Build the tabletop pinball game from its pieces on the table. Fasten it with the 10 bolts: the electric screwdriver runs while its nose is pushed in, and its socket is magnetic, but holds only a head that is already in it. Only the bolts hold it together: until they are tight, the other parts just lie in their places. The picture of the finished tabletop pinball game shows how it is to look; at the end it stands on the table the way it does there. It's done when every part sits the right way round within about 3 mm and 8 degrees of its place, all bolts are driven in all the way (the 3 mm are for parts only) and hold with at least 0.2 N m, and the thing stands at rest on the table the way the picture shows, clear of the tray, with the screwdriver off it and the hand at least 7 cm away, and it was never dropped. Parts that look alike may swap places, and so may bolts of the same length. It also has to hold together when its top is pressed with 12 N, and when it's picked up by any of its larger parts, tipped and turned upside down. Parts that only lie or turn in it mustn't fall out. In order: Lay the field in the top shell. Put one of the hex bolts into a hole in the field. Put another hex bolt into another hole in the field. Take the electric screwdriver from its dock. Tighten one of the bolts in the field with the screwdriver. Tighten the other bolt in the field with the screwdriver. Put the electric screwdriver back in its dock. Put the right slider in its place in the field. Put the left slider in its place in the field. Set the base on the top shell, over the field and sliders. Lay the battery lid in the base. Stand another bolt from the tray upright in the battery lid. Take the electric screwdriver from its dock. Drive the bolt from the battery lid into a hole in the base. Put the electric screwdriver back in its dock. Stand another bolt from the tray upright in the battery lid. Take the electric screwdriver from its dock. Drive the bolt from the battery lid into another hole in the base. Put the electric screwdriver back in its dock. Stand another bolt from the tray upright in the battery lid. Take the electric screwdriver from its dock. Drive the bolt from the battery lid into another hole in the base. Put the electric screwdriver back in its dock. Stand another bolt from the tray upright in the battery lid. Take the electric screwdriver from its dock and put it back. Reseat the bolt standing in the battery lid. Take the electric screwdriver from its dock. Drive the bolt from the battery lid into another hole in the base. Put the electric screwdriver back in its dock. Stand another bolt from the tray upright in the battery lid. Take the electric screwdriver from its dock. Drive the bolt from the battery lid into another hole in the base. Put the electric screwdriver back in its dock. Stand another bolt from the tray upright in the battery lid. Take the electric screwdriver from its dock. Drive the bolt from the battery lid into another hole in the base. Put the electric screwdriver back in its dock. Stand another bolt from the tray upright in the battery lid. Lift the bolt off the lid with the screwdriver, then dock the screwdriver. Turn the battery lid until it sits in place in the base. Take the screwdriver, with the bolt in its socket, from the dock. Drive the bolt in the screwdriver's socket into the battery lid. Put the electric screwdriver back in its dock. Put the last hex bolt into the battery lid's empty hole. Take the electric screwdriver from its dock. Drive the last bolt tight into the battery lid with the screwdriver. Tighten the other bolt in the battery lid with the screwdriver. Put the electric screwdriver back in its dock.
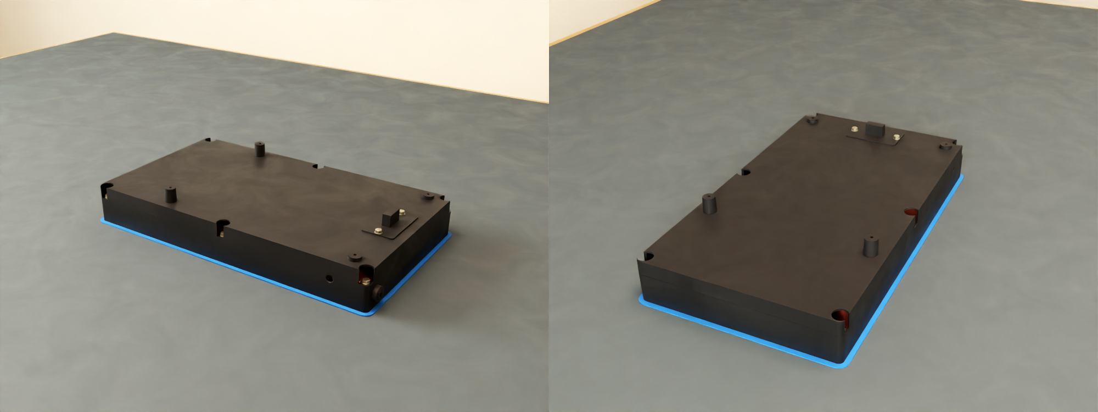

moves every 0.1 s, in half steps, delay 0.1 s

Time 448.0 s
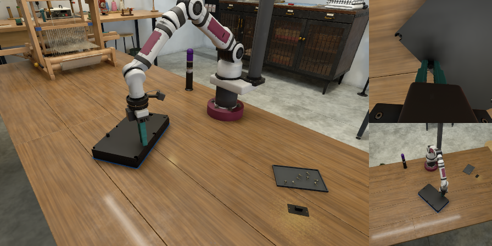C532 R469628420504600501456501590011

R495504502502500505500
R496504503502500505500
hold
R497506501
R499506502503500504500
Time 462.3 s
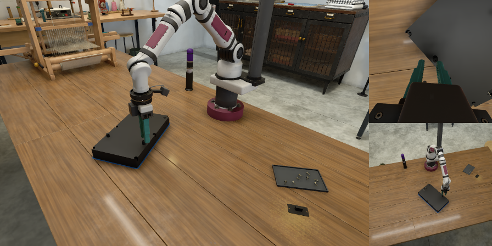C532 R472621416500600502454498589024

R570486439500480500500
R575488442499480497500
R578490441499480497500
R580490440498482499500
R585490440498482499500
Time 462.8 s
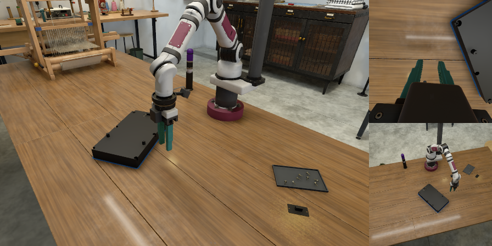C532 R491618400499600502438498579030

R585492440496482498500
R584496442497480496500
R584498442499480497500
R587500444498482499500
R590502447498482499500
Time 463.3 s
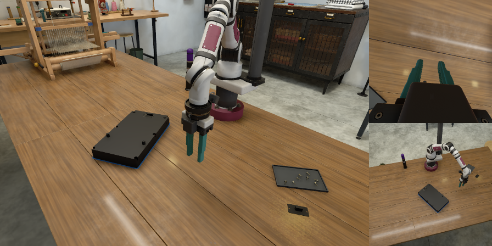C532 R514616384499600502425498567030

R590504452499482497500
R587504453497482496500
R586506454497482496500
R587506457498482499500
R590508461498482499500
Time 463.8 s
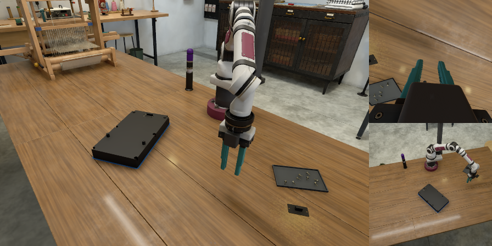C532 R538617371500600501415499553030

R592510462497482496500
R595514463497482496500
R597516464499482497500
R597518464498482499500
R595520468496482498500
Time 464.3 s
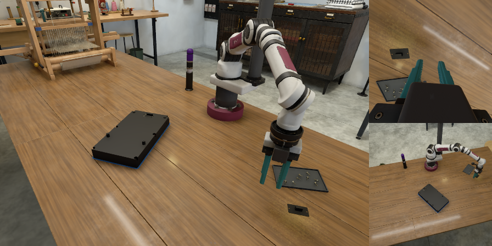C532 R563620361500600501408499538030

R587524475497484496500
R578528479499486497500
R550532485498490499500
R522532493
R506522496
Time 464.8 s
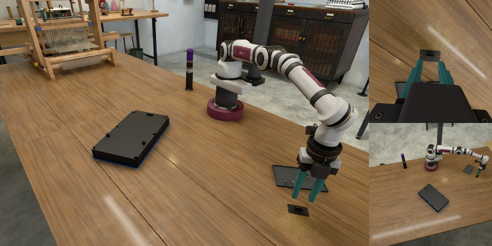C532 R582628356500600500404500527030

hold
hold
hold
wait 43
R500502500
R500512500
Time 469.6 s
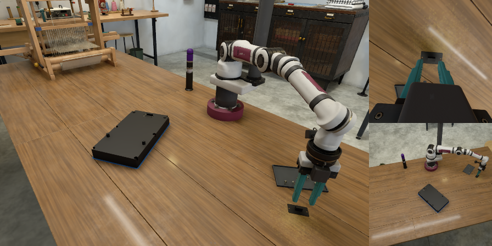C532 R582629356501600500404501527030

R497524501
R496530503
R496530503
R496524503501498498500
R497516501
